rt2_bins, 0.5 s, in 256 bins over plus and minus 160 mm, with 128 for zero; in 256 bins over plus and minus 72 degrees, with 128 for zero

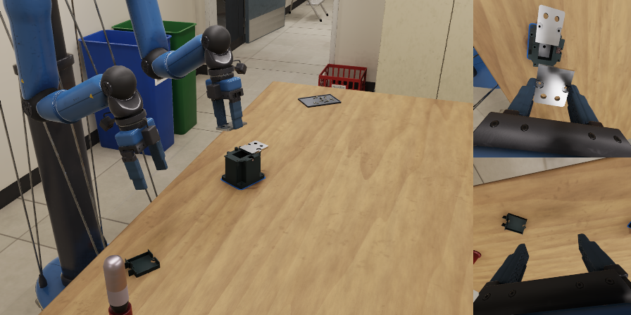R 384 -275 171, 25 1 -97, 0 100 1, 86. L 467 11 196, 18 -10 -98, 88 -42 20, 55. Base. Camera 942 -1146 737, -33 83 -46, 93 36 -2

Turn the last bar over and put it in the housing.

0 128 128 128 128 128 128 21 126 129 79 136 143 129 134 128 128 128
